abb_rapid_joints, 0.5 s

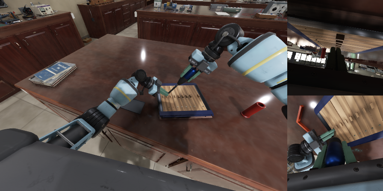R joints 112 25 -69 66 -82 90 -130, 628 -120 208, -4 42 -91, -17 -90 -41, 35. L joints 75 3 -32 63 71 -73 121, 621 -43 68, 7 -82 -57, 100 9 0, 2. Torso joints 383. Base. Head 12 50. Camera 199 16 522, 63 13 -76, 20 -98 0
T_ROB_R: MoveAbsJ [112.0,25.2,-68.8,65.9,-82.5,89.7,-130.1], vmax, fine, tool0;
T_ROB_R: g_MoveTo 34.8;
T_ROB_L: MoveAbsJ [75.3,3.1,-31.6,63.4,71.5,-72.9,120.7], vmax, fine, tool0;
T_ROB_L: g_MoveTo 1.9;
Set_torso [383.2];
Set_base [0.0,0.0,0.0];
Set_head [11.6,49.6];

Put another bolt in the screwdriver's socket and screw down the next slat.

T_ROB_R: MoveAbsJ [111.3,24.9,-69.1,66.1,-82.9,88.9,-130.0], vmax, fine, tool0;
T_ROB_R: g_MoveTo 24.9;
T_ROB_L: MoveAbsJ [75.3,3.1,-31.6,63.5,71.5,-72.9,120.8], vmax, fine, tool0;
T_ROB_L: g_MoveTo 3.3;
